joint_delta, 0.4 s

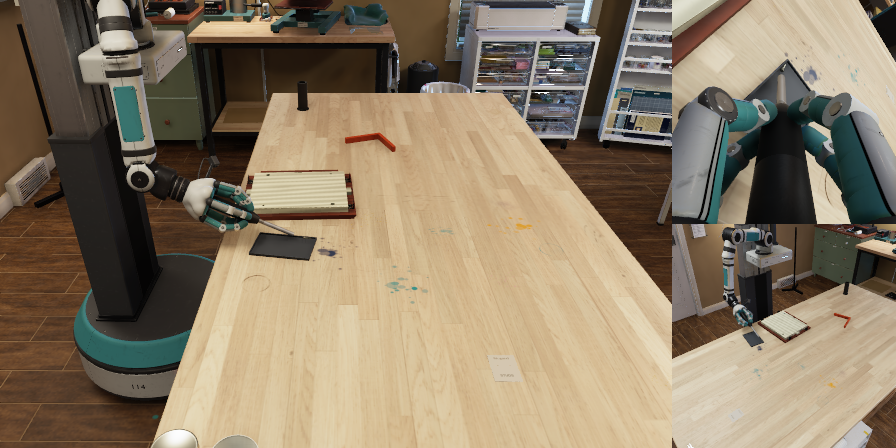R joints 71 68 102 103 62 -73, 434 -417 835, 90 3 -44, -3 -99 -11, 24, tips 0 -23 145, 19 -8 146, 12 14 146, -10 16 146, -21 -6 146. Torso joints 776. Base. Camera 685 -1567 1505, -2 86 -52, 100 3 0

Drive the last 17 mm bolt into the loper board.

R520560460499563494485t500525485i464512470m478470472r521469471l536510474 B500500500
